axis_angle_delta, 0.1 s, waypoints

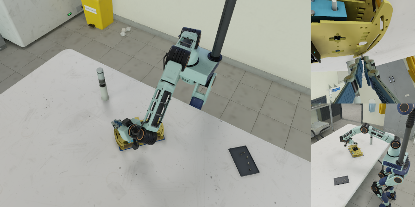R 591 -107 830, -21 -80 -56, 97 -26 0, 6. Base. Camera 1087 396 1830, -55 -31 -77, -52 85 3

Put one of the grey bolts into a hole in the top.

position: -0.1 -0.3 -0.2; rotation: -0.93 0.38 0.00 1.9; gripper: 0.0
base: 0.0 0.0 0.0
